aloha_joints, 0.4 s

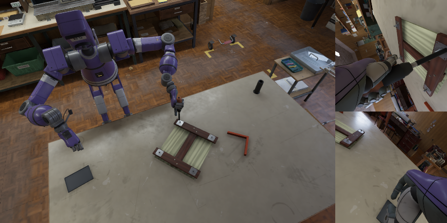R joints 80 51 -39 110 57 -79 22, 557 -206 173, 0 -1 -100, 94 35 0, 5, tips 17 33 106, 18 62 107, 7 44 75, -10 40 66. L joints 82 87 -71 116 -1 -35 10, 565 441 186, 67 67 -33, -68 72 8, 0, tips 65 -96 79, 21 -30 71, 5 -26 63, -11 -25 56. Torso joints 378. Base. Camera 1227 100 1119, -58 19 -79, 37 93 -5
[1.438, 1.516, -1.247, 2.022, -0.026, -0.603, 0.180, 0.00, 0.065, -0.096, 0.079, 0.021, -0.030, 0.071, 0.005, -0.026, 0.063, -0.011, -0.025, 0.056, 1.394, 0.883, -0.678, 1.915, 0.996, -1.382, 0.379, 0.05, 0.017, 0.033, 0.106, 0.018, 0.062, 0.107, 0.007, 0.044, 0.075, -0.010, 0.040, 0.066, 0.378, 0.000, 0.000, 0.000]

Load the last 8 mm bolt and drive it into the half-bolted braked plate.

[1.441, 1.510, -1.245, 2.013, -0.015, -0.599, 0.171, 0.00, 0.064, -0.096, 0.080, 0.021, -0.030, 0.069, 0.006, -0.029, 0.061, -0.011, -0.027, 0.052, 1.394, 0.883, -0.678, 1.915, 0.996, -1.382, 0.379, 0.05, 0.017, 0.033, 0.106, 0.018, 0.062, 0.107, 0.006, 0.044, 0.075, -0.010, 0.040, 0.066, 0.378, 0.000, 0.000, 0.000]
